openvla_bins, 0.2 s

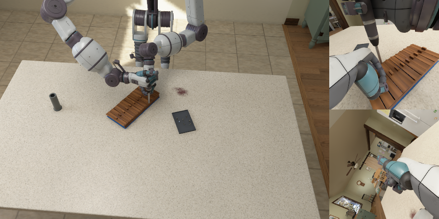R -24 -206 1628, 86 -45 24, 51 69 -52, 0, tips 87 116 98, 32 48 84, 7 45 75. L -122 -97 1803, -33 73 59, -53 -66 53, 0, tips 24 -49 133, 28 -65 135, 8 -54 87. Base. Camera 1376, 1 -63 -77

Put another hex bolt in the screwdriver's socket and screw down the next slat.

128 125 124 127 128 128 0 128 128 128 128 128 128 128 128 128 128 128 128 128 128 128 0 128 128 128 128 128 128 128 128 128 128 128 128
